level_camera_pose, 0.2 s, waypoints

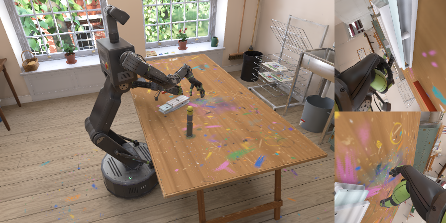R 203 921 1629, -2 68 -73, 91 31 26, 86, tips 15 -4 124, 24 97 125, 7 98 125, -10 40 66, -21 39 59. L 80 904 1675, 66 32 68, -71 -3 70, 0, tips 18 -41 106, 19 -53 107, 7 -44 68, -10 -41 60, -21 -40 55. Base. Camera 980, -2 55 84, 100 3 0
R551730657498568427591531526086t500500500i500500500m500500500r500500500l500500500 L520726669566532568429497570000t500500500i500500500m500500500r500500500l500500500 B500500500

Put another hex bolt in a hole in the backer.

Rl500500499 L522729667566532568429497571000t500499499i500501499
